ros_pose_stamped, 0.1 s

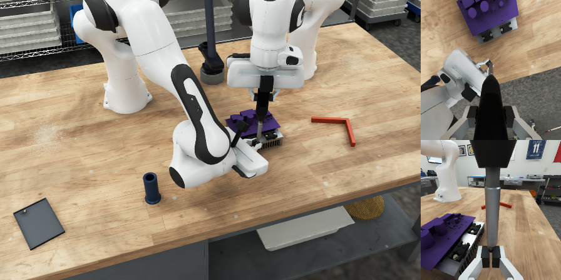R 527 -34 107, -31 95 -10, 95 31 0, 3. L 526 -25 281, 8 -3 -100, 34 94 0, 34. Camera 1307 -427 917, -70 22 -68, 30 95 0
right_pose: {position: {x: 0.5273, y: -0.0342, z: 0.1066}, orientation: {x: -0.437, y: -0.600, z: -0.392, w: 0.544}}
right_gripper: {position: 0.0030}
left_pose: {position: {x: 0.5263, y: -0.0252, z: 0.2813}, orientation: {x: 0.173, y: 0.984, z: -0.007, w: 0.043}}
left_gripper: {position: 0.0336}

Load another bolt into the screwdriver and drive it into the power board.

right_pose: {position: {x: 0.5277, y: -0.0337, z: 0.1085}, orientation: {x: -0.436, y: -0.599, z: -0.393, w: 0.544}}
right_gripper: {position: 0.0047}
left_pose: {position: {x: 0.5264, y: -0.0252, z: 0.2743}, orientation: {x: 0.173, y: 0.984, z: -0.007, w: 0.042}}
left_gripper: {position: 0.0000}
